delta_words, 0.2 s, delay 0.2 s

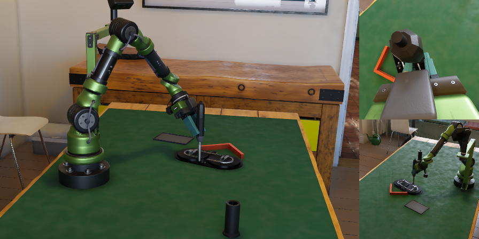R 84 564 1753, 50 77 -40, -63 1 -78, 28. Camera 1449, 1 29 96, 100 -3 0

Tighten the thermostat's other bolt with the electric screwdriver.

R down 1 tipaway 0 close 28
